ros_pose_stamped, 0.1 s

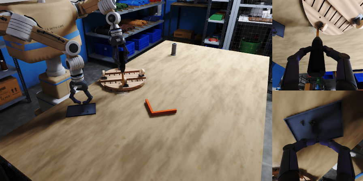R 441 -185 21, -1 0 -100, -91 -41 1, 8, tips 0 -13 130, 0 12 131. L 534 69 191, 26 -10 -96, 23 97 -3, 26, tips 0 20 145, 0 -22 146. Base. Camera 1130 -748 606, -45 73 -51, 85 52 0
right_pose: {position: {x: 0.4414, y: -0.1848, z: 0.0214}, orientation: {x: 0.840, y: -0.543, z: -0.004, w: 0.001}}
right_gripper: {position: 0.0085}
right_thumb: {thumb_x: 0.0000, thumb_y: -0.0128, thumb_z: 0.1304}
right_index: {index_x: 0.0000, index_y: 0.0122, index_z: 0.1310}
left_pose: {position: {x: 0.5338, y: 0.0686, z: 0.1905}, orientation: {x: 0.112, y: 0.984, z: -0.033, w: 0.136}}
left_gripper: {position: 0.0257}
left_thumb: {thumb_x: 0.0000, thumb_y: 0.0203, thumb_z: 0.1447}
left_index: {index_x: 0.0000, index_y: -0.0219, index_z: 0.1455}
base: {forward: 0.0000, left: 0.0000, turn_left: 0.000}

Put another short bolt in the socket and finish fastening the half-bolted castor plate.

right_pose: {position: {x: 0.4414, y: -0.1847, z: 0.0214}, orientation: {x: 0.840, y: -0.543, z: -0.004, w: 0.001}}
right_gripper: {position: 0.0083}
right_thumb: {thumb_x: 0.0000, thumb_y: -0.0129, thumb_z: 0.1303}
right_index: {index_x: 0.0000, index_y: 0.0123, index_z: 0.1310}
left_pose: {position: {x: 0.5337, y: 0.0706, z: 0.1903}, orientation: {x: 0.112, y: 0.984, z: -0.033, w: 0.136}}
left_gripper: {position: 0.0111}
left_thumb: {thumb_x: 0.0000, thumb_y: -0.0111, thumb_z: 0.1280}
left_index: {index_x: 0.0000, index_y: 0.0234, index_z: 0.1180}
